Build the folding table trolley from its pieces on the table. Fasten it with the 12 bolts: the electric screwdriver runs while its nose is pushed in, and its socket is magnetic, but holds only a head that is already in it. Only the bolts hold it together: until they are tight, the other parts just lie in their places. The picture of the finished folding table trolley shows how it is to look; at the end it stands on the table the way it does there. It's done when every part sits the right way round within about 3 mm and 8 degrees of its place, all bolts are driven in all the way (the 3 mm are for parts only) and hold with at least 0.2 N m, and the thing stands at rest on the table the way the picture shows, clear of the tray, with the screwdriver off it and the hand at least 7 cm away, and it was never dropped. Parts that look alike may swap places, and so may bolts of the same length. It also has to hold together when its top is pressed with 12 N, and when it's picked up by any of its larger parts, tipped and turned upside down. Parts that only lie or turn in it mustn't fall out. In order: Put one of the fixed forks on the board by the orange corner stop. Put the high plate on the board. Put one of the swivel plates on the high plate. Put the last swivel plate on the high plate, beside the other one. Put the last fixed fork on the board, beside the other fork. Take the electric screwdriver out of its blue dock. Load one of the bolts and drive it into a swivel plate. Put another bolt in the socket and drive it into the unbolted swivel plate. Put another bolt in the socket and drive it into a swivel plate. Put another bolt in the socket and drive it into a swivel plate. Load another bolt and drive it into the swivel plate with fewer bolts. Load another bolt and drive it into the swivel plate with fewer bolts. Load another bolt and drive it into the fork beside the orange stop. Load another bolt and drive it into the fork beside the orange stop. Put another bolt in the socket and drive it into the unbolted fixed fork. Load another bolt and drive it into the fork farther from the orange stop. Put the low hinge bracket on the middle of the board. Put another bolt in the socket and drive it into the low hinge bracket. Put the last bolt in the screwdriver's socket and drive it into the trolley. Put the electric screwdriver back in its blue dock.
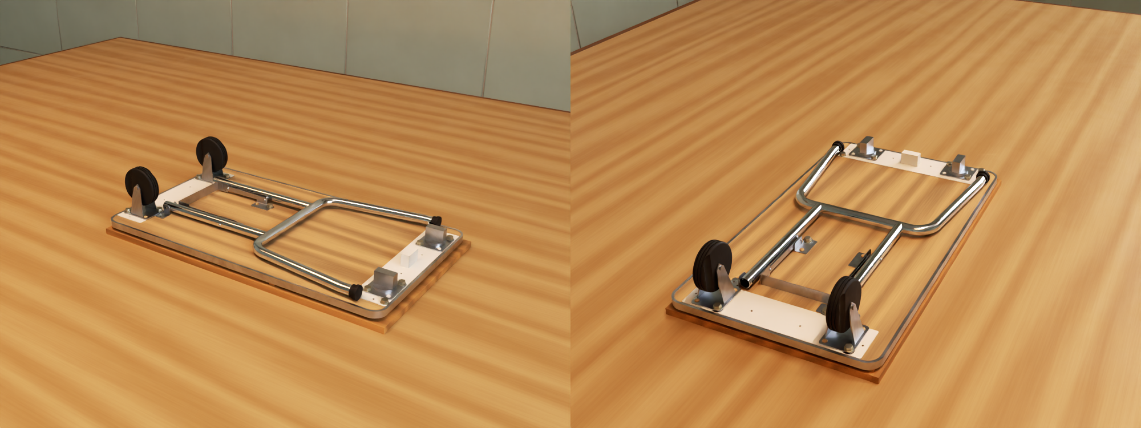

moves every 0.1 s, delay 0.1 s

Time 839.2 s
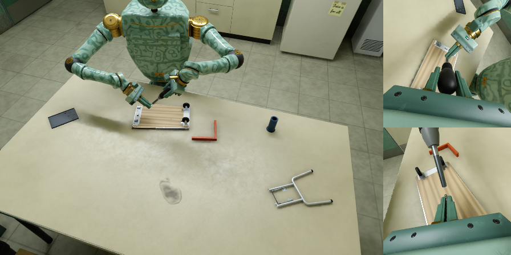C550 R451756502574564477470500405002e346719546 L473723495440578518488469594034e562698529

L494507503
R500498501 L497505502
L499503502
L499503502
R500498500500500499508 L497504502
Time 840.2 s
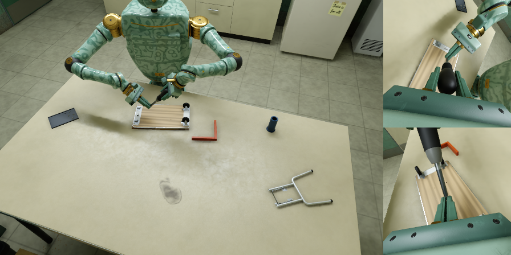C550 R451756502573564477469501405002e346719546 L470729497440578518488469594034e560701529

R503496500
L498503502
L499502502500500500500
L499502502
L499502502
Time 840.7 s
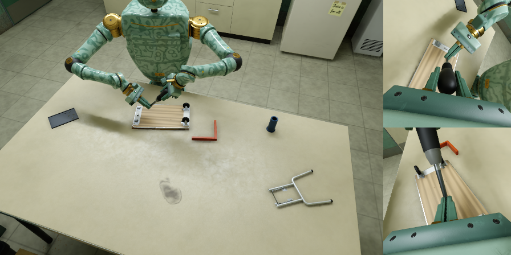C550 R451757502573565477469501405002e346719546 L469729497440578518488469594034e560701529

R502495500
L499503502
hold
L498503502
L499502501
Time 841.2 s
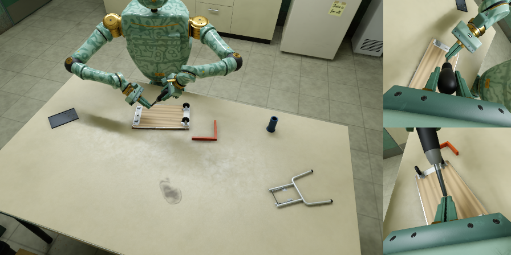C550 R451756502573564477469501405002e346719547 L470730497440578518488469594034e561701529

L501499500
L502496500
hold
hold
L499499501
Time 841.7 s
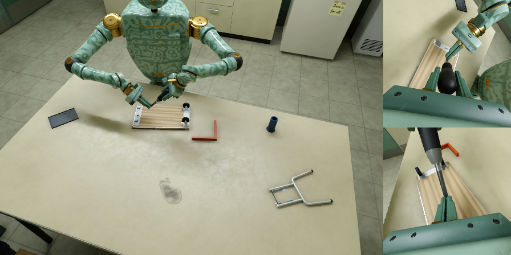C550 R451756502574564477470501405002e346719546 L471729496440578518488469594034e561701529

hold
hold
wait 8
R501499500500500500514
R501499500500500500510
hold
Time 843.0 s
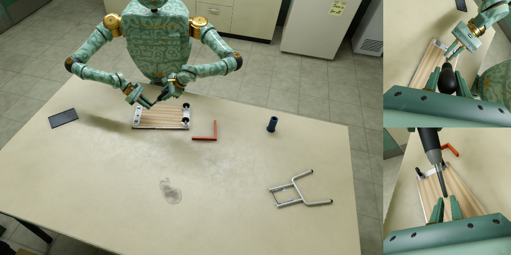C550 R451756502574564477470501405016e346719546 L470729497440578518488469594034e561701529

R500500501
hold
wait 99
L501498500
L503496500
R499498501 L505494499
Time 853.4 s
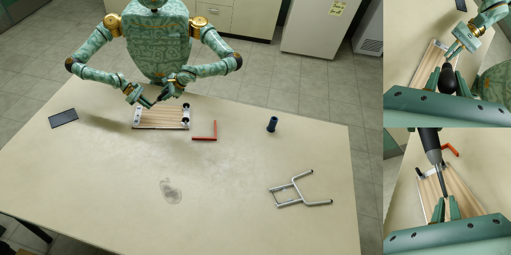C550 R451756502574564477470501405012e347719546 L471729496440578518488469594034e561701529

R497497502 L507492499
R492495503 L509490498499502498500
R486492504500500501500 L511490496497503496500
R477492504501500503500 L511491495495505494500
R468496503502501505500 L513493495493507492500
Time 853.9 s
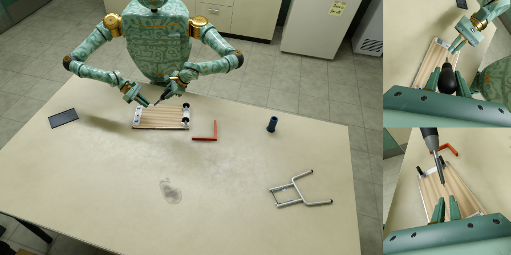C550 R447753503573565477469501405012e344717548 L475725495444581518490472595034e562697529

R460500503504501507500 L514496496492508491500
R454504503505501509500 L514497496492508490500
R451506502505502509500 L515497495492509489500
R450506502505502510500e483481519 L515498494491510488500
R450505502505502510500 L515498494492510488500
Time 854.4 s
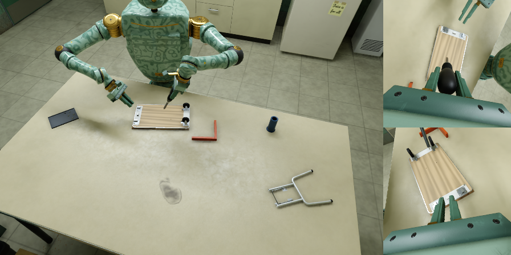C550 R423755504562576480466503406012e333709557 L483723492463592513502487599034e560691527

R448505503505502510500 L515497495493510488500
R448506504504502510500 L514497495494510488500
R448506503504502511500 L514497494494510488500
R447506503505502511500 L514498493494510488500
R447505504505502511500 L513500493494509489500
